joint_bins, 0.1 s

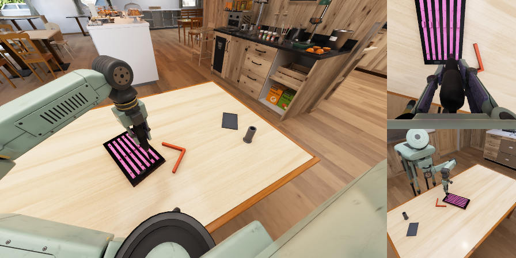R joints -64 106 69 119 66 99 -82, 611 0 177, 1 0 -100, 36 -93 0, 31. Torso joints 579. Base. Head -26 45. Camera 229 -36 551, 63 -31 -71, -44 -90 0

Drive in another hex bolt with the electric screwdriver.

128 128 128 128 128 128 128 1 128 128 128 128 128 128
